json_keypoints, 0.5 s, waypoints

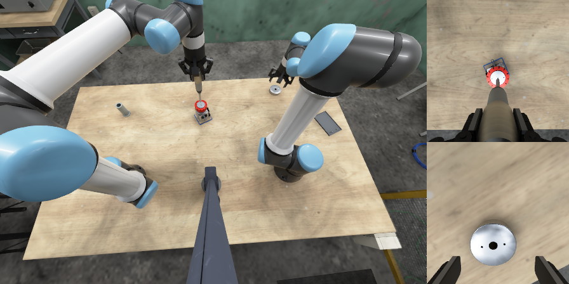R 588 -453 79, 2 0 -100, 53 85 1, 83. L 417 31 333, 1 0 -100, 0 100 0, 37. Camera -102 -4 839, 38 -2 -92, -6 -100 0
{"right": {"points": [584.6, -453.1, 198.9, 560.0, -497.1, 78.4, 615.1, -409.5, 79.6]}, "left": {"points": [416.3, 30.9, 453.0, 417.0, 59.9, 333.1, 416.8, 2.6, 332.9]}}

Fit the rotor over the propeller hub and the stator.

{"right": {"points": [590.5, -461.0, 197.2, 562.5, -504.1, 77.1, 618.0, -416.8, 77.4]}, "left": {"points": [416.4, 30.8, 454.2, 417.1, 55.0, 334.2, 416.9, 7.2, 334.1]}}
